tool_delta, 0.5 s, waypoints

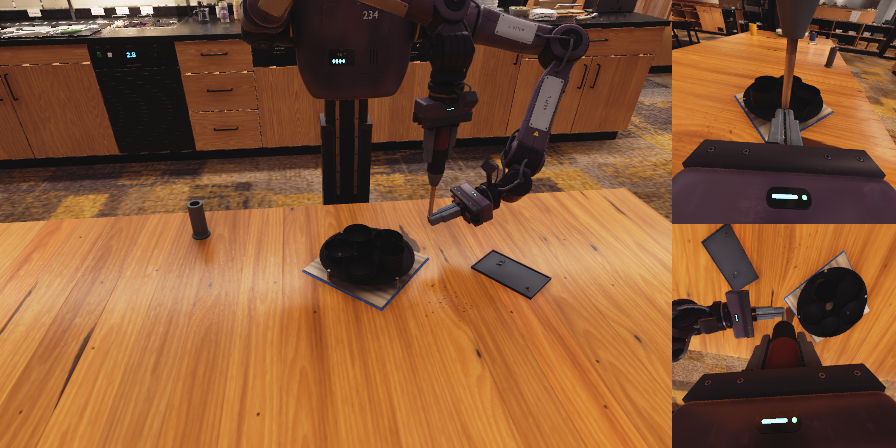R 211 395 857, 0 100 0, -93 0 -36, 37. L 222 560 860, -93 26 -27, -28 0 96, 2. Base. Camera 1420, -1 55 83, 100 1 0

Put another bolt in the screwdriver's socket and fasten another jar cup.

R500500500500500422490 L501500500500500500498 B500500500
